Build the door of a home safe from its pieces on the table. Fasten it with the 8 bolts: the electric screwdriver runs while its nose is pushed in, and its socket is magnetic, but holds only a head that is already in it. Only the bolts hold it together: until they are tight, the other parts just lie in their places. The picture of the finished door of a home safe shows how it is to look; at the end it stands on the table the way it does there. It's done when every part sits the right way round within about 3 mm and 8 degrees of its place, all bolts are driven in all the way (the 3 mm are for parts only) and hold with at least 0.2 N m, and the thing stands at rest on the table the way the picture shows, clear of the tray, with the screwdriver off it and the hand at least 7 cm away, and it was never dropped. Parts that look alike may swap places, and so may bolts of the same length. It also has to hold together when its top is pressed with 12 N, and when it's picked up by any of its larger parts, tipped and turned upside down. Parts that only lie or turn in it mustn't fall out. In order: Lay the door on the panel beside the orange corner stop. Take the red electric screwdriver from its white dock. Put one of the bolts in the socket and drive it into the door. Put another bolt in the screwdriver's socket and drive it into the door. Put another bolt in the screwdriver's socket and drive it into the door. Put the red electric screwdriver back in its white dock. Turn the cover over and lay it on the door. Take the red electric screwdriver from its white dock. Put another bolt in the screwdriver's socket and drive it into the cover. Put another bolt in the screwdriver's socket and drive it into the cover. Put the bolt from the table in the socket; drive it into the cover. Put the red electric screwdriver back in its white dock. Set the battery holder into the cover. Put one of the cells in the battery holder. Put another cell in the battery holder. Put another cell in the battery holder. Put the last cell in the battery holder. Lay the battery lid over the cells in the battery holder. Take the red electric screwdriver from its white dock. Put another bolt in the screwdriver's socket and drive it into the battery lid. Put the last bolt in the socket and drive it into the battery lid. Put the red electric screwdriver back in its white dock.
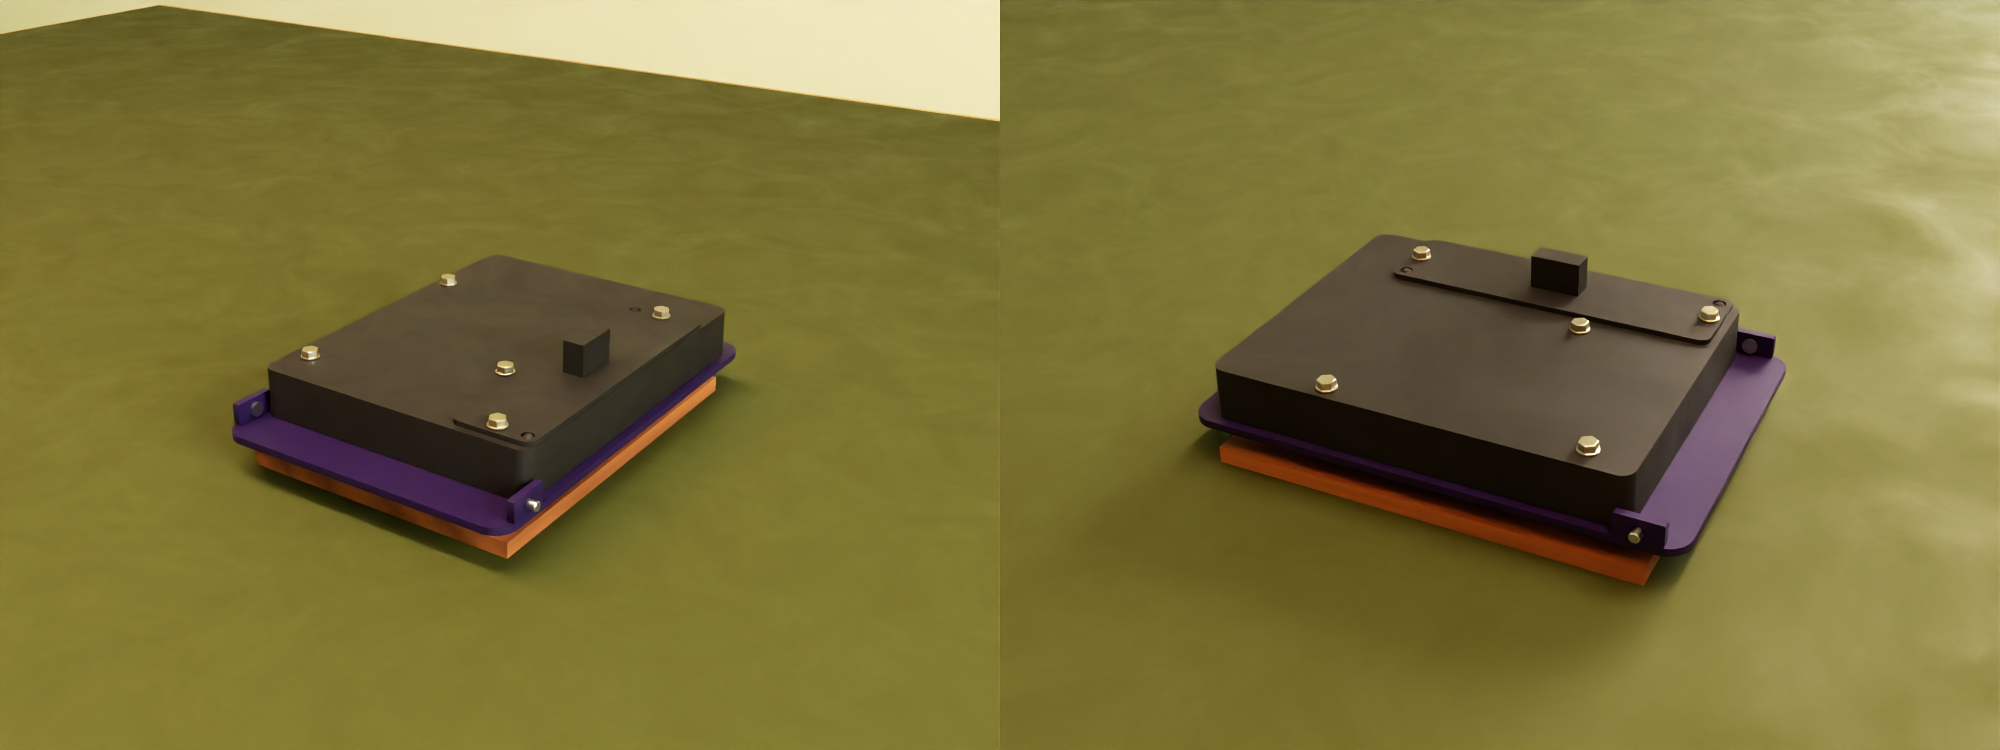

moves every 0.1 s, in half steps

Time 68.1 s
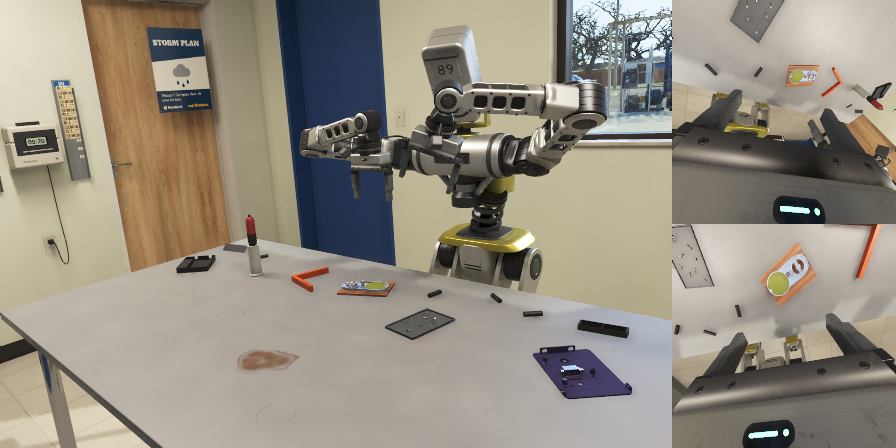C514 R522574616500600500429500570110e480535672 L549556559475589537413462533110e634517533

L447466555563450511500e510520492
L442454547572446509500
L438442535580440506500e514524489
L437432519588436500500
L436422499596434493500
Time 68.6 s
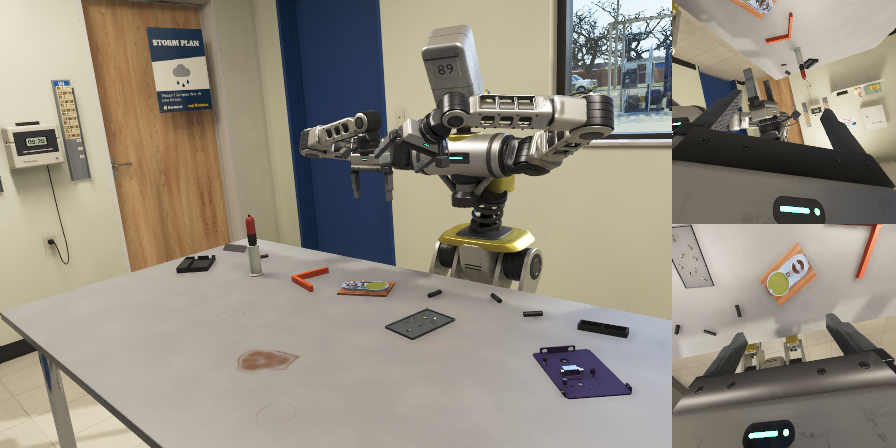C514 R522574616500600500429500570110e480535672 L535544569446554564416459464110e636523530

L435420473604434489500
L437424445611432485500
L444434417617432480500
L451448388623434478500
L462474366629434476500
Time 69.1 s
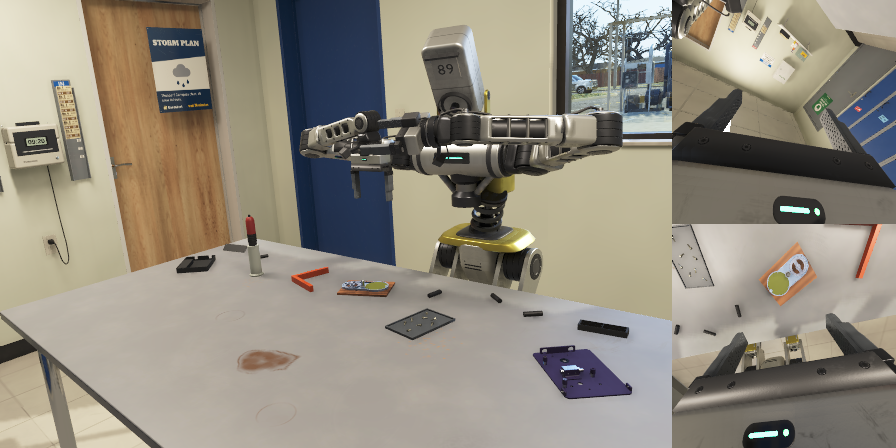C514 R522574616500600500429500570110e480535672 L519524548409499542463550422110e640532528

L475504349633434476500
L491536342635436476500
L509568341635436478500
L527600349635434478500
L545624360629432478500
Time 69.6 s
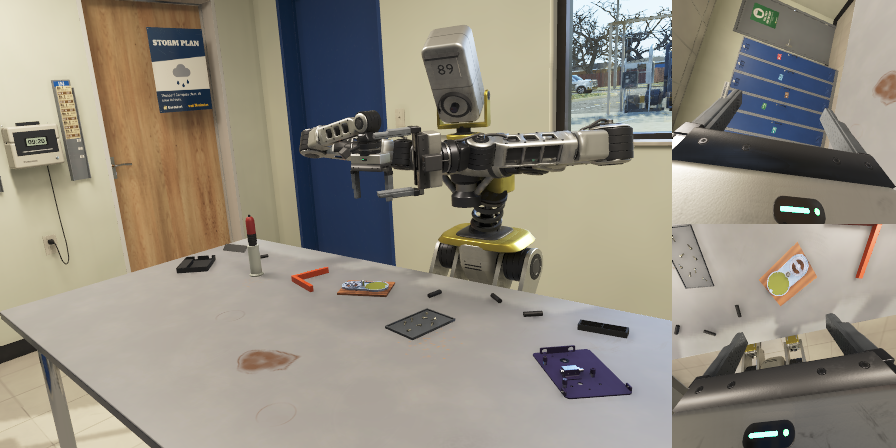C514 R522574616500600500429500570110e480535672 L520541508402506480502598520110e645538527

L566636367613428479500e520534499
L588636366593424478500
L610632369575424474500e520532501
L627626386565428471500
L634624416563434471500e518524503
